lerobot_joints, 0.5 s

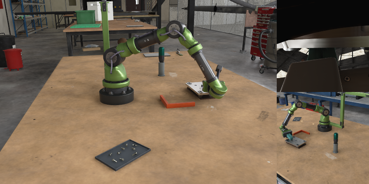R joints 26 62 -6 86 -66 -115 -111, 467 -33 819, 26 95 -16, -97 26 0, 6. Camera -70 -1216 1199, 14 94 -32, 99 -15 -2
{"j1.pos": 26.0, "j2.pos": 61.5, "j3.pos": -6.2, "j4.pos": 86.1, "j5.pos": -65.6, "j6.pos": -115.2, "j7.pos": -111.4, "grip.pos": 6}

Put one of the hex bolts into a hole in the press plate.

{"j1.pos": 25.9, "j2.pos": 62.0, "j3.pos": -6.3, "j4.pos": 86.1, "j5.pos": -65.6, "j6.pos": -115.1, "j7.pos": -111.8, "grip.pos": 4}
